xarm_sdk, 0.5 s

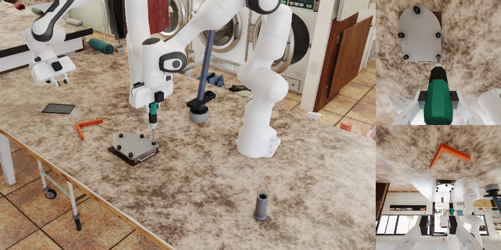R 480 -439 229, 0 71 -70, -100 0 0, 30. L 367 40 221, 0 -2 -100, -100 7 0, 33. Camera 1308 1005 924, -67 -55 -51, -64 77 2
right.set_servo_cartesian([479.9, -438.7, 229.1, -179.9, 45.3, -89.9])
right.set_gripper_position(315)
left.set_servo_cartesian([367.1, 40.5, 220.6, -180.0, -1.1, -93.9])
left.set_gripper_position(353)

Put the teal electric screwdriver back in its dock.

right.set_servo_cartesian([479.8, -438.6, 229.2, -179.8, 45.3, -89.9])
left.set_servo_cartesian([393.2, 97.4, 260.6, -179.9, -0.9, -94.1])
left.set_gripper_position(0)
